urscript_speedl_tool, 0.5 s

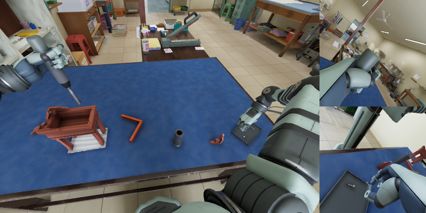R 424 555 342, 6 99 -10, -88 0 -47, 0, tips 15 34 91, 16 44 92, 6 37 56, -8 35 50. L -241 158 324, 98 -7 16, 16 4 -99, 0, tips 29 -54 86, 17 -30 59, 4 -30 58, -8 -27 53. Base. Head -23 48. Camera 1362, 0 74 67, 100 0 0

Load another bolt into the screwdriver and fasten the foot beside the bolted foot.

speedl(in_tool([-0.113, 0.157, -0.090, -0.22, 0.21, 0.60]), a=5) # right
rq_move(255) # right
set_thumb([0.000, 0.000, 0.000]) # right
set_index([0.000, 0.000, 0.000]) # right
set_middle([0.000, 0.000, 0.000]) # right
set_ring([0.000, 0.000, 0.000]) # right
speedl(in_tool([0.004, -0.051, 0.187, 0.00, 0.00, 0.00]), a=5) # left
rq_move(255) # left
set_thumb([0.000, 0.000, 0.000]) # left
set_index([0.000, 0.000, 0.000]) # left
set_middle([0.001, 0.001, -0.003]) # left
set_ring([0.000, 0.000, 0.000]) # left
set_base([0.000, 0.000, 0.000])
set_head([0.00, 0.00])
